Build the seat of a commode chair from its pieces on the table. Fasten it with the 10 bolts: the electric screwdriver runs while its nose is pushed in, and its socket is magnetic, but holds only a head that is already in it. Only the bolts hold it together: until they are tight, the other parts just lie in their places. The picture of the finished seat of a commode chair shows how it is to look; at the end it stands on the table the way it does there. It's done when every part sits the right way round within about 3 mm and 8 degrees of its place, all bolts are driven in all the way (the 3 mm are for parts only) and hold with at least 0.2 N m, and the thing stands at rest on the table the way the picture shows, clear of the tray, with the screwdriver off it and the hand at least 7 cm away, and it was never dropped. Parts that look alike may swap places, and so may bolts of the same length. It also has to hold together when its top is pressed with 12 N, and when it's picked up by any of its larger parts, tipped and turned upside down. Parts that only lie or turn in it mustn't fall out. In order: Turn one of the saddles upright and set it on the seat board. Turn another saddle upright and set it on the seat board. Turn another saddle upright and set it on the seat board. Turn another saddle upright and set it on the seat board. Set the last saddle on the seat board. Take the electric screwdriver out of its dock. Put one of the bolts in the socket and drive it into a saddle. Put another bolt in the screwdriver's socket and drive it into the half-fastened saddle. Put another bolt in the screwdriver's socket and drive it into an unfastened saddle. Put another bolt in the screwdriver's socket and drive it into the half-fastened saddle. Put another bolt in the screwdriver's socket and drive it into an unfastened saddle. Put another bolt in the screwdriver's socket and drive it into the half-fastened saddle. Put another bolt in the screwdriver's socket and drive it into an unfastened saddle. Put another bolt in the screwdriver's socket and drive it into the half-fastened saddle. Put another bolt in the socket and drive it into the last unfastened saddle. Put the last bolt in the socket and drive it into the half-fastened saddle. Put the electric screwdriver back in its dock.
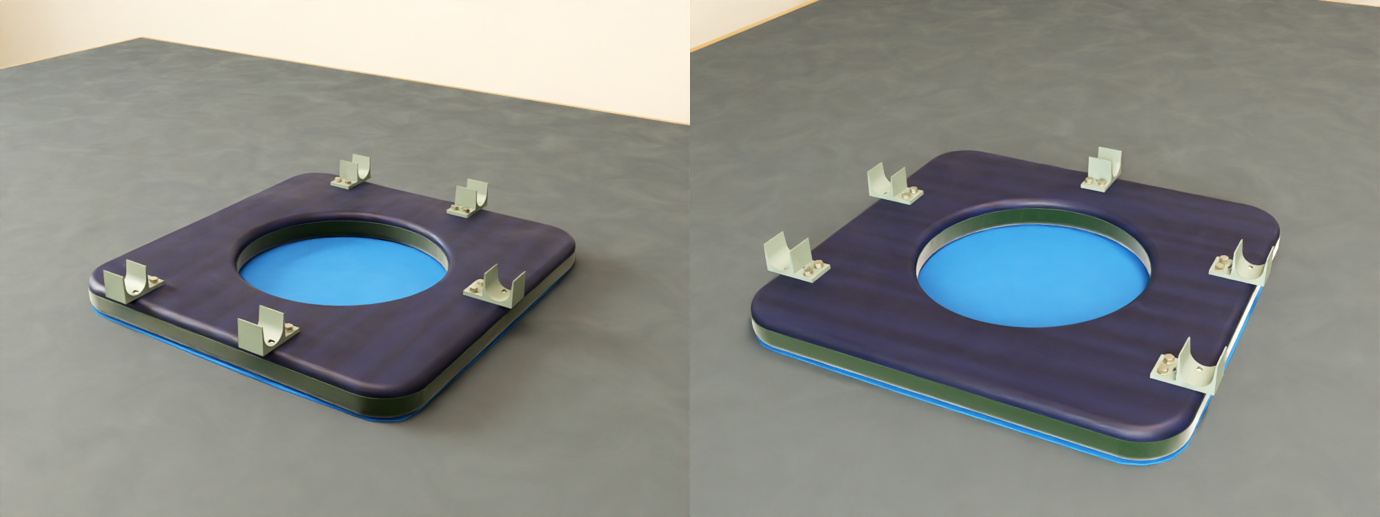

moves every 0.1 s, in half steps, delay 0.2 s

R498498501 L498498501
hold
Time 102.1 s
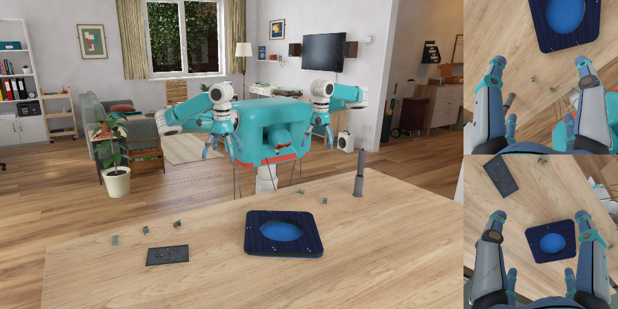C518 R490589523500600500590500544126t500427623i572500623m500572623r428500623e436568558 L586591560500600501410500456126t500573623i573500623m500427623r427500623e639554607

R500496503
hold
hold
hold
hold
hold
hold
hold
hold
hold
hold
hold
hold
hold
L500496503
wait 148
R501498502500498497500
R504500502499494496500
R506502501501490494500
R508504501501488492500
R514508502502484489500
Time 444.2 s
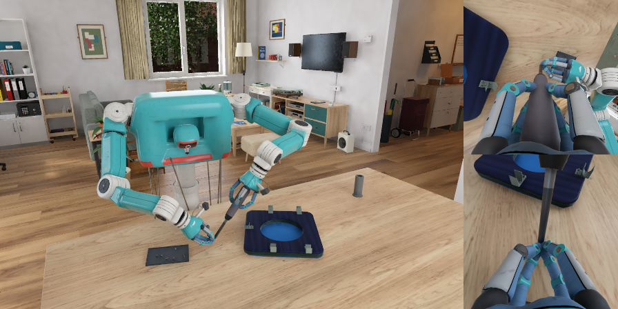C518 R478665500566572522476548415000t500496623i505500623m500506624r494500624e383625531 L502631505446584491476475406022t500517622i518500622m500482622r483500622e568585573

Rt500515490i478500485m500477484r524500484 Li459497462m498543458r543497458
Rt500513492i482500488m500481487r520500487 Li459497462m498543458r543497458
Rt500511494i485500491m500484490r517500490 Li459497462m498543458r543497458
R497498502t500509495i487500492m500486492r515500491 Li459497462m498543458r543497458
R493506500t500508495i488500493m500487492r514500492 Li459497462m498543458r543497458
R486510498t500508496i489500494m500488493r513500493 Li459497462m498543458r543497458
R476504495t500507496i490500494m500488494r512500493 Li459497462m498543458r543497458
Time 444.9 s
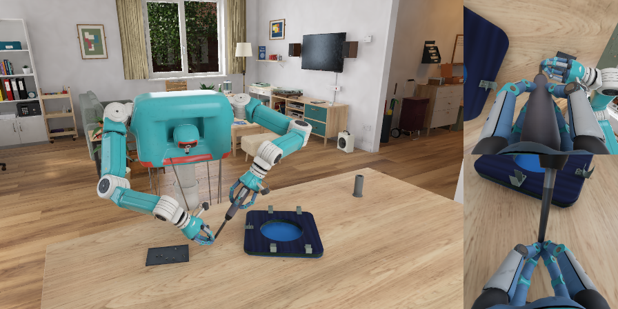C518 R478665500566572522476548415000t500496624i505500623m500507624r493500624e383625531 L502631505446584491476475406022t500517622i518500622m500482622r483500622e568585573

R474498495i490500495m500489494r512500494 Li459497462m498543458r543497458
R478494497i491500495r511500494 L500492500t499470477i459497461m498543458r543497457
R483494497m500489494 Lt499470477i459497461m498543458r543497457
R490494500 Lt499470477i459497462m498543458r543497458
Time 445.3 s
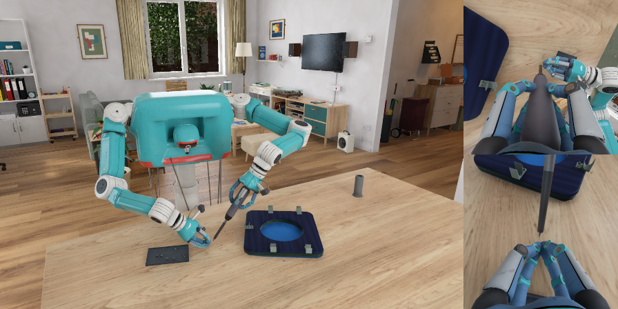C518 R473666499566572521476548415000t500495624i505500624m500507624r493500625e380626532 L502631505446584491476475406022t500517622i518500622m500482622r483500622e568585573

Ri491500495m500490494r511500494 Lt499470477i459497462m498543458r543497458
L500494503t499470477i459497462m498543458r543497458
Rt500506497m500490495 Lt499470477i459497461m498543458r543497457
Rm500490495 Lt499470477i459497461m498543458r543497457
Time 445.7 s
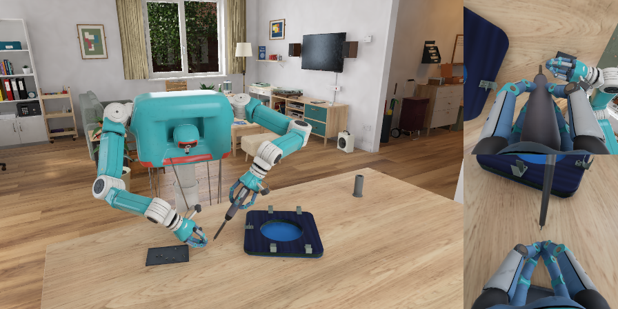C518 R471666498566572521476548416000t500495624i506500624m500507624r493500625e378626531 L502631505446584491476475406022t500517622i518500622m500482622r483500622e567585572

Ri492500495 Lt499470477i459497462m498543458r543497458
Lt499470477i459497462m498543458r543497458
Lt499470477i459497462m498543458r543497458
Lt499470477i459497461m498543458r543497457
Lt499470477i459497461m498543458r543497457
Lt499470477i459497462m498543458r543497458
Lt499470477i459497462m498543458r543497458
Lt499470477i459497462m498543458r543497458
Lt499470477i459497461m498543458r543497457
Lt499470477i459497461m498543458r543497457
Lt499470477i459497462m498543458r543497458
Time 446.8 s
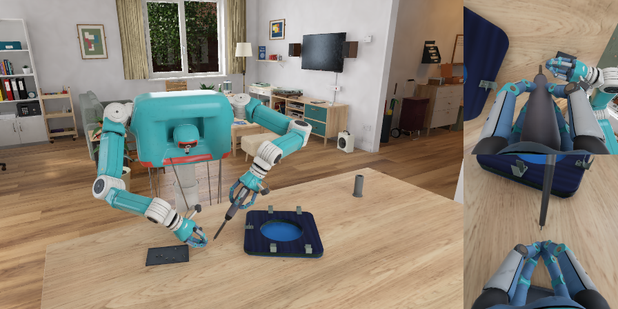C518 R471666498566572522476548415000t500495624i506500623m500507624r493500625e378626531 L502631505446584491476475406022t500517622i518500622m500482622r483500622e567585572

Lt499470477i459497462m498543458r543497458
Lt499470477i459497462m498543458r543497458
Lt499470477i459497461m498543458r543497457
Lt499470477i459497461m498543458r543497457
Lt499470477i459497462m498543458r543497458
Lt499470477i459497462m498543458r543497458
Lt499470477i459497462m498543458r543497458
Lt499470477i459497461m498543458r543497457
Lt499470477i459497461m498543458r543497457
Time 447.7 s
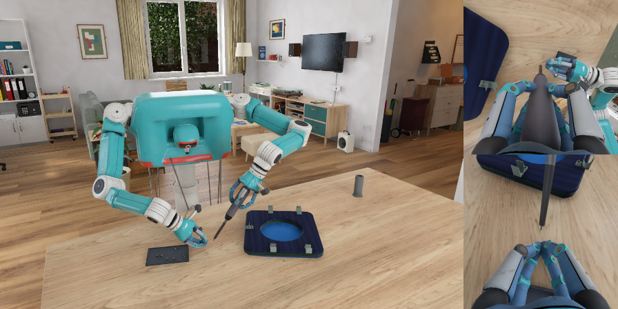C518 R471666498566572522476548415000t500495624i506500623m500507624r493500625e378626531 L502631505446584491476475406022t500517622i518500622m500482622r483500622e567585572

Lt499470477i459497462m498543458r543497458
R488484497496496501500t500504497i494500496m500492495r508500495 L512482496500500493500t499470477i459497462m498543458r543497458
R471470491490490500500t500498498i501500498m500499497r501500497 L528466491503500483500t499470477i459497462m498543458r543497458
R466470491474474499500t500493499i506500499m500505498r495500498 L545450484505500474500t499470477i459497461m498543458r543497457
R470480493456452498500t500492500i507500500m500506499r494500499 L556440478506500468500t499470477i459497461m498543458r543497457
R475488493446438498500i506500501 L565442474507498462500t499470477i459497461m498543458r543497457
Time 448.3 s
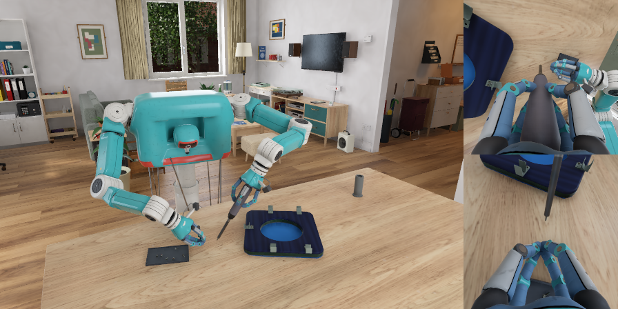C518 R467662497565573521481542411001t500494623i507500623m500508623r492500624e374625530 L507627503454588493474479406022t500517622i518500622m500482622r483500622e567578570

R478492494444436499500 L573454474509498458500t499470477i459497461m498543458r543497457
R479496495444432499500e482472476 L571470475509500458500t499470477i459497461m498543458r543497457
R479496495447430499500 L561486478507500465500t499470477i459497462m498543458r543497458
R480498497450428500500 L544500485504500475500t499470477i459497462m498543458r543497458
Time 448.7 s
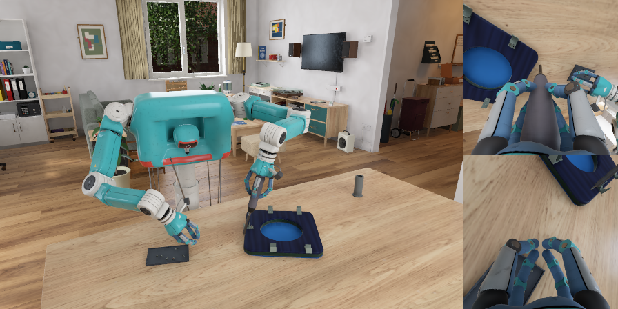C518 R462661495558579519519509402013t500487623i513500623m500513623r487500623e371621526 L520618498478597497471491405022t500517622i518500622m500482622r483500622e564568565

R482498496451428501500 L527508493503500483500i459497462m498543458r543497458
R482498496454426502500 L513510498501500492500i459497462m498543458r543497458
R482500496457424502500 L504510499i459497462m498543458r543497458
R485498496458424504500 L501506502i459497462m498543458r543497458
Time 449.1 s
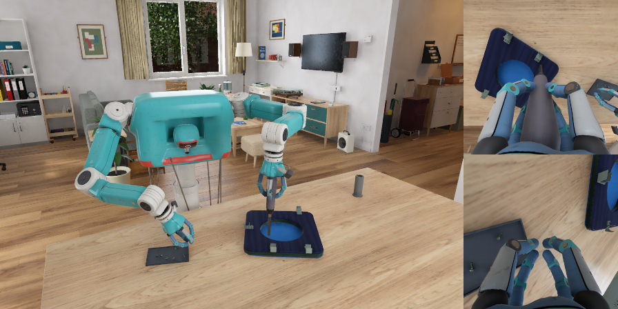C518 R458661494549586515567474431013t500486623i513500623m500513623r486500623e368615521 L531618494498600502470501405022t500517622i518500622m500482622r483500622e560564561

R484498495461422504500 L500500503i459497462m498543458r543497458
R482498496462420503500 Li459497462m498543458r543497458
R483500497464420505500 Li459497462m498543458r543497458
R483500497468420507500 Li459497462m498543458r543497458
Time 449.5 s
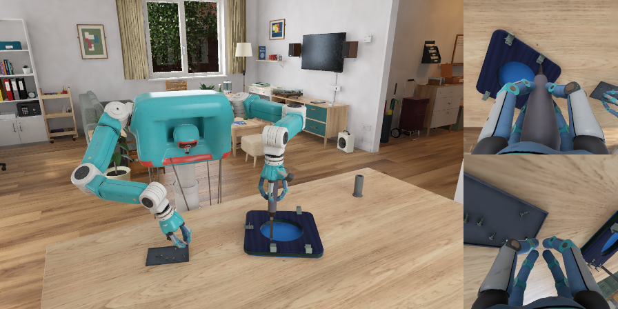C518 R453662492537592512593463498013t500486623i513500623m500513623r486500623e368608516 L532620494499600502470501405022t500517622i518500622m500482622r483500622e560565561

R482500496470418507500 Li459497462m498543458r543497458
R482500496470418507500 Li459497462m498543458r543497458
R482500496473416507500 Li459497462m498543458r543497458
R482500496477416509500 Li459497462m498543458r543497458
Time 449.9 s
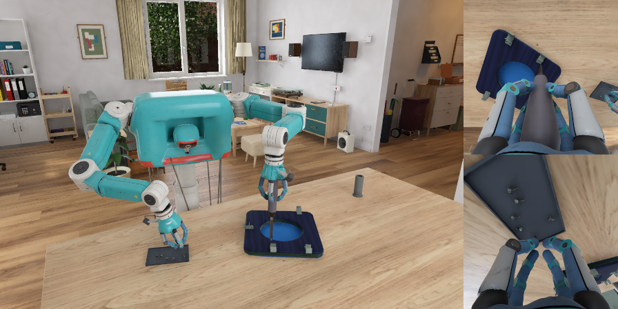C518 R450662491527596509580472554013t500486623i513500623m500513623r486500623e368604513 L532620494499600502470501405022t500517622i518500622m500482622r483500622e560565561

R483500497480416510500 Li459497462m498543458r543497458
R483500497483416510500 Li459497462m498543458r543497458
R482498496483414510500 Li459497462m498543458r543497458
R482498496486416511500 Li459497462m498543458r543497458
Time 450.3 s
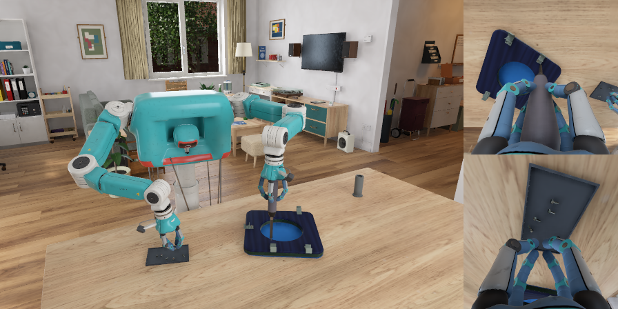C518 R446663490516599506531489594013t500486623i513500623m500513623r486500623e369599510 L532620494499600502470501405022t500517622i518500622m500482622r483500622e560565561

R485500496490420513500 Li459497462m498543458r543497458
R486500498491430512500 Li459497462m498543458r543497458
R490500500494444509500 Li459497462m498543458r543497458
R493498500498466507500 Li459497462m498543458r543497458
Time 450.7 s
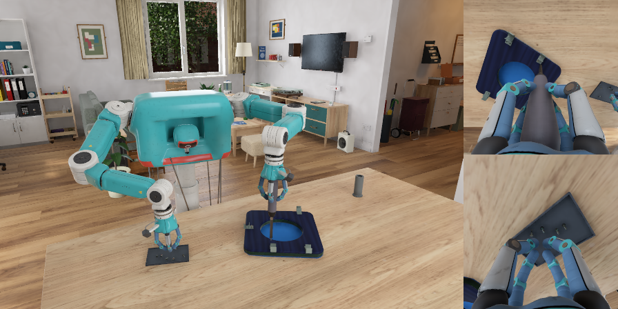C518 R442664488505600502470500595013t500486623i513500623m500513623r486500623e371595508 L532620494499600502470501405022t500517622i518500622m500482622r483500622e560565561

R496496501500486503500 Li459497462m498543458r543497458
R498496501 Li459497462m498543458r543497458
Li459497462m498543458r543497458
Li459497462m498543458r543497458
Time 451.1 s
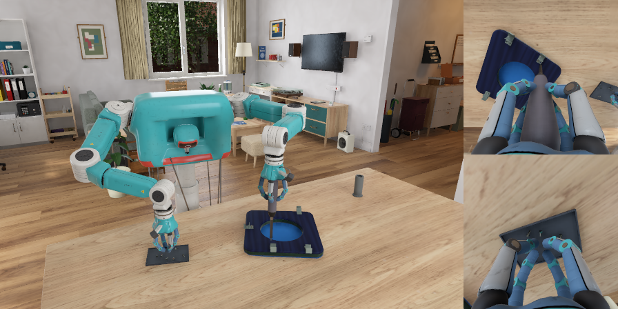C518 R440664488499600500444499583013t500486623i513500623m500513623r486500623e373593507 L532620494499600502470501405022t500517622i518500622m500482622r483500622e560565561

Li459497462m498543458r543497458
Li459497462m498543458r543497458
R500498503 Li459497462m498543458r543497458
Li459497462m498543458r543497458
Li459497462m498543458r543497458
Li459497462m498543458r543497458
Li459497462m498543458r543497458
Li459497462m498543458r543497458
Li459497462m498543458r543497458
Li459497462m498543458r543497458
Li459497462m498543458r543497458
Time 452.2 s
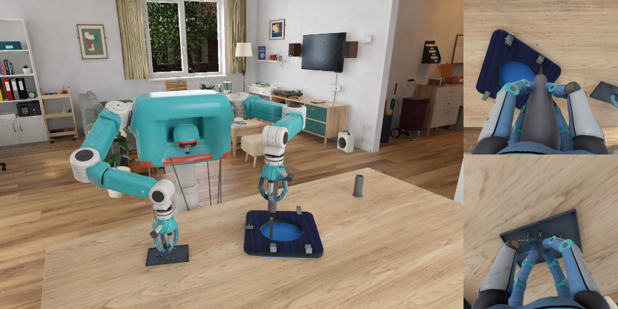C518 R440664488500600500444500583013t500486623i513500623m500513623r486500623e373593507 L532620494499600502470501405022t500517622i518500622m500482622r483500622e560565561

Li459497462m498543458r543497458
Li459497462m498543458r543497458
Li459497462m498543458r543497458
Li459497462m498543458r543497458
Li459497462m498543458r543497458
Li459497462m498543458r543497458
Li459497462m498543458r543497458
Li459497462m498543458r543497458
Li459497462m498543458r543497458
Li459497462m498543458r543497458
Li459497462m498543458r543497458
Li459497462m498543458r543497458
Li459497462m498543458r543497458
Li459497462m498543458r543497458
Li459497462m498543458r543497458
Li459497462m498543458r543497458
Li459497462m498543458r543497458
Li459497462m498543458r543497458
Li459497462m498543458r543497458
R500502503 L498498501i459497462m498543458r543497458
R500514503500504500500 L502502499i459497462m498543458r543497458
R500524500 L502506499i459497462m498543458r543497458
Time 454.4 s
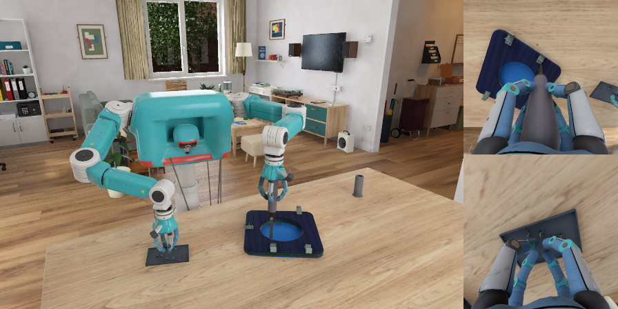C518 R440664488500600500444500583013t500486623i513500623m500513623r486500623e373593507 L532620494499600502470501405022t500517622i518500622m500482622r483500622e560565561

R500524500500504500500 L502508499t499470477i459497462m498543458r543497457
R500520503 L502508499t499470477i459497462m498543458r543497457
R498514501 L501506502i459497462m498543458r543497458
R501508502499500498500 L498504504t499470477i459497462m498543458r543497458
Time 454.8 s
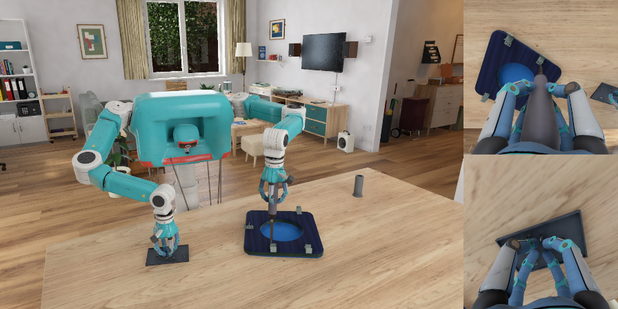C518 R440669488499600501446499584013t500486623i513500623m500513623r486500623e374595508 L532622493499600502470501405022t500517622i518500622m500482622r483500622e559566561

L498502504t499470477i459497462m498543458r543497458
L498500501t499470477i459497462m498543458r543497457
L500500500t499470477i459497462m498543458r543497457
L500500500t499470477i459497462m498543458r543497458
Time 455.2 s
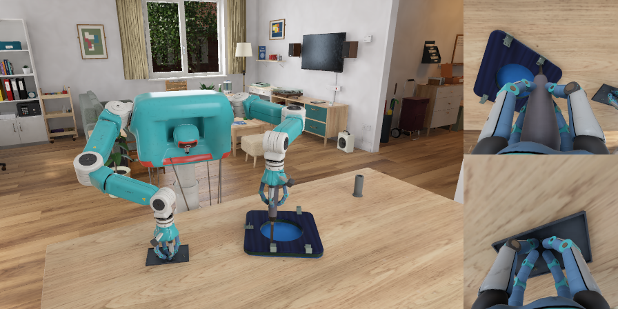C518 R440671488500600500447500585013t500487623i513500623m500513623r486500623e374597509 L533625493499600502470501405022t500517622i518500622m500482622r483500622e559567560

Lt499470477i459497462m498543458r543497458
Ri501500500 Lt499470477i459497462m498543458r543497458
L495496504t499470477i459497462m498543458r543497457
Lt499470477i459497462m498543458r543497457
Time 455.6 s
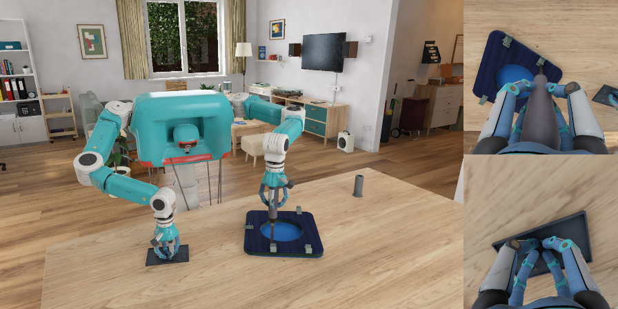C518 R440671488500600500447500585013t500487623i513500623m500513623r486500623e374597509 L533626493499600502470501405022t500517622i518500622m500482622r483500622e559568560

Lt499470477i459497462m498543458r543497457
Lt499470477i459497462m498543458r543497458
L502496503t499470477i459497462m498543458r543497458
Lt499470477i459497462m498543458r543497458
Lt499470477i459497462m498543458r543497457
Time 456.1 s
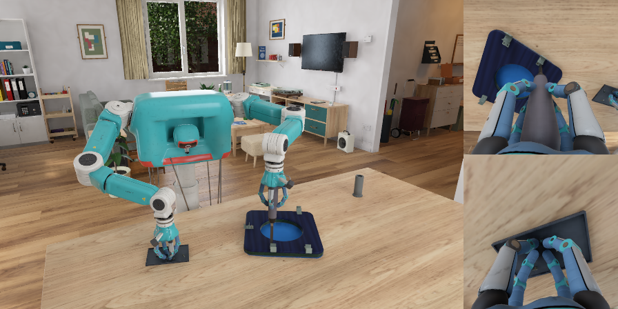C518 R440671488500600500447500585013t500487623i514500623m500513623r486500623e374597509 L532626493499600502470501405022t500517622i518500622m500482622r483500622e559568560

Rt500499500 Lt499470477i459497462m498543458r543497457
L498496501t499470477i459497462m498543458r543497457
L497496500t499470477i459497462m498543458r543497458
Lt499470477i459497462m498543458r543497458
Lt499470477i459497462m498543458r543497457
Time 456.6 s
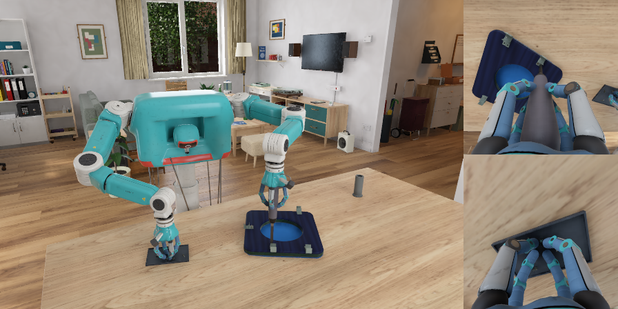C518 R440671488500600500447500585014t500486623i514500623m500513623r486500623e374597509 L533626493499600502470501405022t500517622i518500622m500482622r483500622e559568561

L500496503t499470477i459497462m498543458r543497457
L501496504t499470477i459497462m498543458r543497457
Lt499470477i459497462m498543458r543497458
Lt499470477i459497462m498543458r543497458
Lt499470477i459497462m498543458r543497458
